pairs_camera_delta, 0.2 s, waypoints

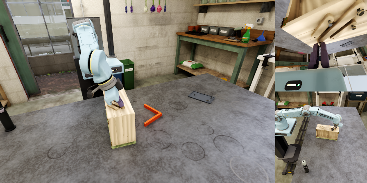R -69 44 597, 42 75 51, -14 -50 86, 6. Base. Camera 521, -2 -88 -48

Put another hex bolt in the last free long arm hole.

position x=-2 y=+2 z=+1 rotation rx=+0.1 ry=+0.6 rz=-1.1 grip=-6 | base forward=+0 left=+0 turn_left=+0.0
